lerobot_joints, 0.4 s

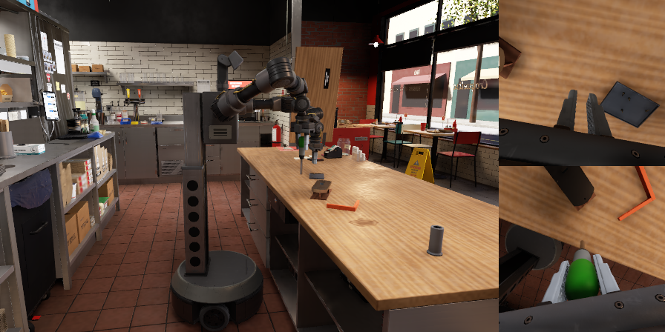R joints 125 44 -119 123 -72 17 -57, 450 -299 1038, 2 2 -100, 69 -72 0, 35. L joints 95 8 -111 72 -73 10 159, 595 108 891, 0 0 -100, -8 100 0, 16. Torso joints 734. Base. Camera 176 -1950 1272, 1 98 -19, 100 -1 0
{"right_j1.pos": 124.8, "right_j2.pos": 44.1, "right_j3.pos": -119.3, "right_j4.pos": 123.5, "right_j5.pos": -71.5, "right_j6.pos": 17.2, "right_j7.pos": -57.4, "right_grip.pos": 32, "left_j1.pos": 94.5, "left_j2.pos": 7.8, "left_j3.pos": -110.5, "left_j4.pos": 71.8, "left_j5.pos": -72.8, "left_j6.pos": 10.1, "left_j7.pos": 159.1, "left_grip.pos": 15, "t1.pos": 734.4, "forward.pos": 0.0, "left.pos": 0.0, "turn_left.pos": 0.0}

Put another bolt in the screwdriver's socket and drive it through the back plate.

{"right_j1.pos": 124.9, "right_j2.pos": 44.0, "right_j3.pos": -119.3, "right_j4.pos": 123.5, "right_j5.pos": -71.6, "right_j6.pos": 17.3, "right_j7.pos": -57.3, "right_grip.pos": 0, "left_j1.pos": 94.5, "left_j2.pos": 8.0, "left_j3.pos": -110.5, "left_j4.pos": 72.0, "left_j5.pos": -72.7, "left_j6.pos": 10.0, "left_j7.pos": 159.2, "left_grip.pos": 15, "t1.pos": 734.5, "forward.pos": 0.0, "left.pos": 0.0, "turn_left.pos": 0.0}
